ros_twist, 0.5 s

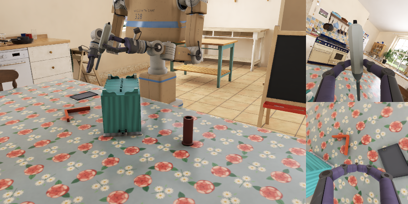R 415 -179 172, 48 12 -87, -38 -87 -33, 0, tips 0 -7 130, 0 6 130. L 569 173 378, 90 -40 17, -43 -77 47, 23, tips 0 20 145, 0 -19 146. Base. Camera 1268 1015 494, -72 -61 -33, -64 77 -1

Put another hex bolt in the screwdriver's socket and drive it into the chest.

right_twist: {linear: {x: 0.015, y: 0.131, z: 0.067}, angular: {x: -0.55, y: -0.26, z: 0.98}}
right_gripper: {position: 0.000}
right_thumb: {thumb_x: 0.000, thumb_y: 0.000, thumb_z: 0.000}
right_index: {index_x: 0.000, index_y: 0.000, index_z: 0.000}
left_twist: {linear: {x: -0.026, y: -0.008, z: -0.022}, angular: {x: -0.47, y: 0.03, z: -0.34}}
left_gripper: {position: 0.008}
left_thumb: {thumb_x: 0.000, thumb_y: 0.000, thumb_z: 0.000}
left_index: {index_x: 0.000, index_y: 0.000, index_z: 0.000}
cmd_vel: {linear: {x: 0.000, y: 0.000}, angular: {z: 0.000}}
